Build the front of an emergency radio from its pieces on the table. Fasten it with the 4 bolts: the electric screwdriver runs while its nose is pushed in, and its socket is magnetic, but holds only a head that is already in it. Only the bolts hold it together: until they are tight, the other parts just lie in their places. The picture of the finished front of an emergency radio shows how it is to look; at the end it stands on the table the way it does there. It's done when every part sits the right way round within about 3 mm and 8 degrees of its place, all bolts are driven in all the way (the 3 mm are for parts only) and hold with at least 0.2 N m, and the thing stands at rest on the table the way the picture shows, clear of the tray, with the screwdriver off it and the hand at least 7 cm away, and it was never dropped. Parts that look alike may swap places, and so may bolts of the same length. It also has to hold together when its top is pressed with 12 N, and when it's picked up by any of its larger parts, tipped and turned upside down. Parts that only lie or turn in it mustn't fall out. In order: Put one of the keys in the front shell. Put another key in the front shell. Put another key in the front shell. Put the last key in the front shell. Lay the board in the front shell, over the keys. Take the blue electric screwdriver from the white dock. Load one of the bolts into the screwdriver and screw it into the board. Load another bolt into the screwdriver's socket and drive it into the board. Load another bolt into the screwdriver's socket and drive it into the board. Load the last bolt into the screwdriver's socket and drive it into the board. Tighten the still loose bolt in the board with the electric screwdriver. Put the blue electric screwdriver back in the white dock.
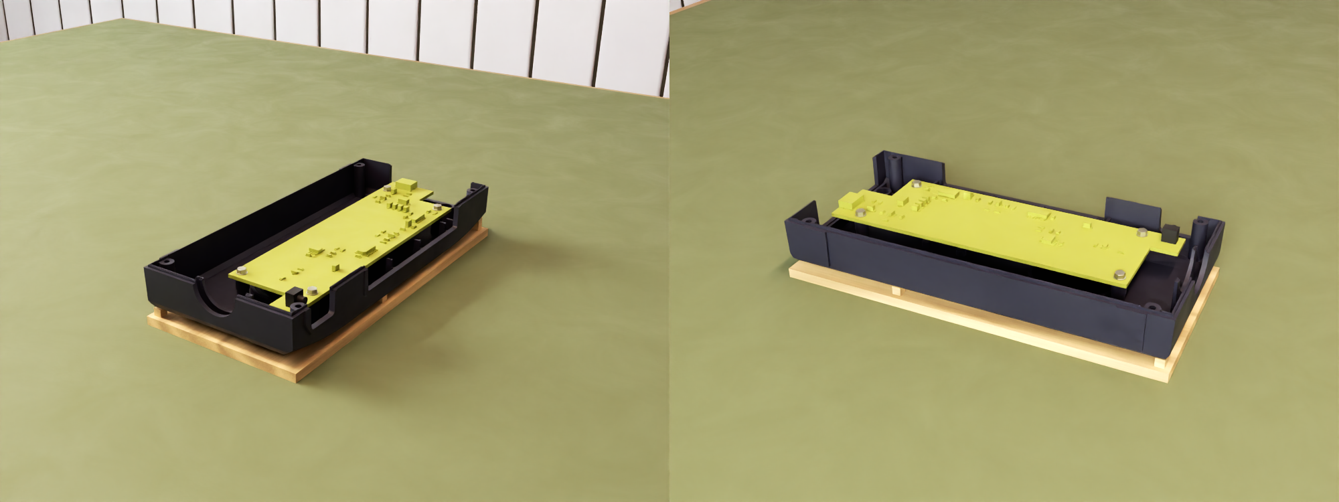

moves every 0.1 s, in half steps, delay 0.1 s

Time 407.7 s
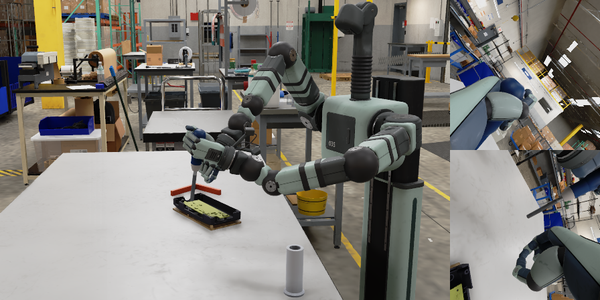C513 R487613625465593511453492412000t515532591i516542592m506538553r492536547e547524687 L474569593429457555556512582000t530447586i516470565m505473563r493477560e585586571

R510498480511476522500e492512493
R508500480511476522500e489512492
R508500480510478520500e488514493
R508500480508478521500e486514494 Lr498487480
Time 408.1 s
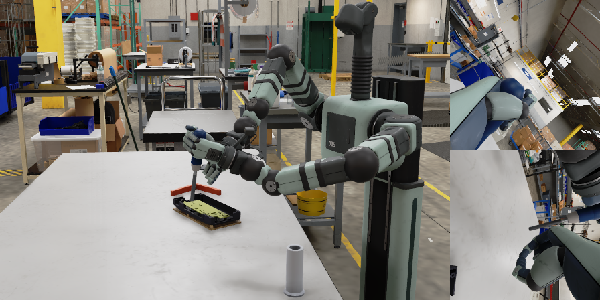C513 R488613620449585510470494405000t515532591i516542592m506538553r492536547e546526686 L474569593429457555556512582000t530447586i516470565m505473563r493477560e585586571

R508502480504478522500e485514496 L502498504
R508502480502476523500e483516497
R508502480502476523500e487516495 Li501493477
R508500480502478523500e489514492
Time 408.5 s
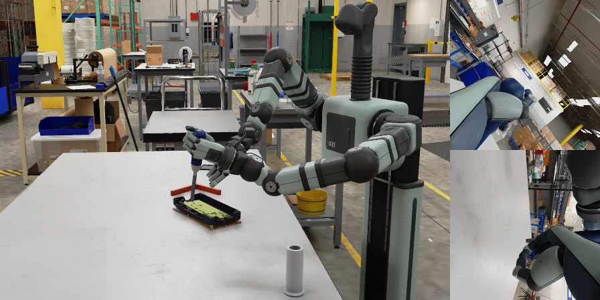C513 R489614615434575503488494401000t515532591i516542592m506538553r492536547e543529685 L474569593429457555556512582000t530447586i516470565m505473563r493477559e585586571

R510500480502476523500e487516495
R509500482502476523500e485516496
R507502483501478524500e485516496
R509500482498478523500e479518499
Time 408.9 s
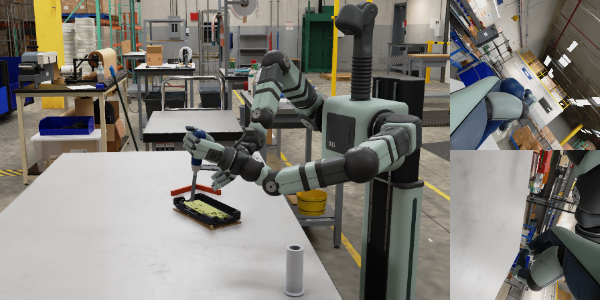C513 R490614609422562492507496400000t515532591i516542592m506538553r492536547e541531684 L474569593429457555556512582000t530447586i517471565m505473563r493477559e585586571

R509502482498476523500e478520500
R506502481495476522500
R505504482495476522500 Li500493477
R506504481495476522500e488524490
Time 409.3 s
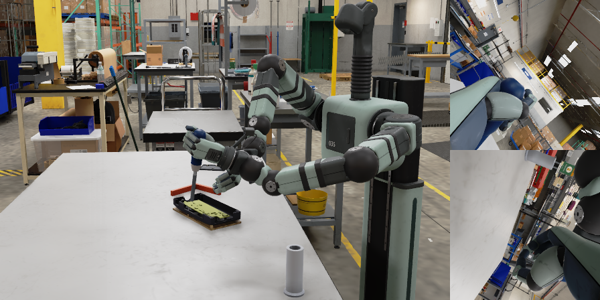C513 R491614604415548477524497403000t515532591i516542592m506538553r492536547e538534684 L474569593429457555556512582000t530447586i517471565m505473563r493477559e585586571

R507504483493476521500e478530495 Lr499487480
R504502485493478521500e478530495
R503502488494480519500e483528493
R505502488496484515500e481528498
